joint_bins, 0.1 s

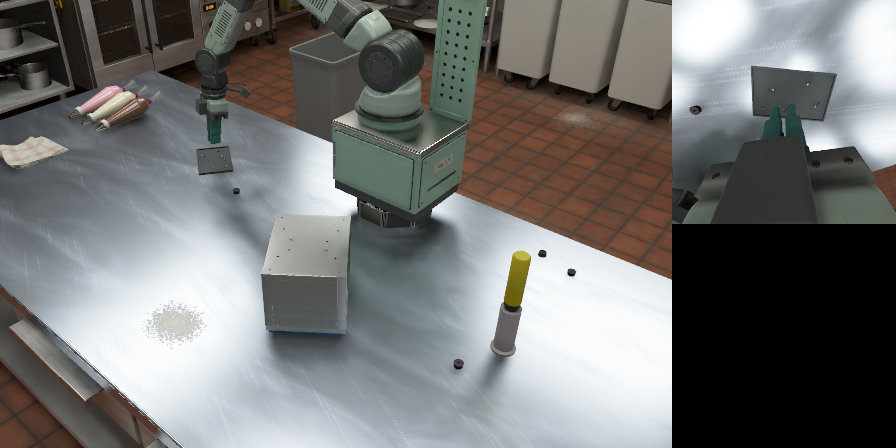R joints 82 53 8 99 -4 25 -53, 144 -523 80, 10 -3 -99, -35 -94 0, 10. Camera 1136 790 892, -62 -54 -57, -66 75 0

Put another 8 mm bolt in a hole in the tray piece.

131 134 129 124 125 128 122 27
